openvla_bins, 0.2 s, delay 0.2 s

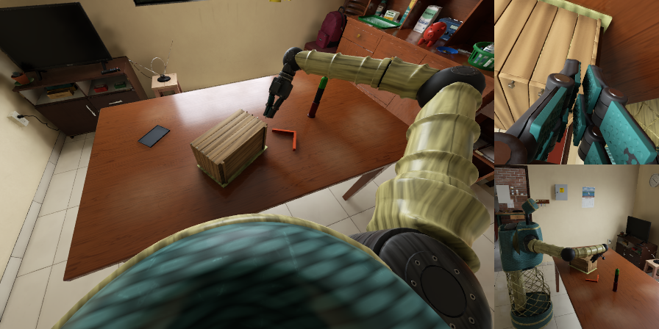R 103 -235 791, -38 83 40, 76 53 -38, 6. Base. Head -17 54. Camera 679, 0 -59 -81

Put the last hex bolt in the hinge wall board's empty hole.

128 128 128 128 128 128 14 128 128 128 128 128
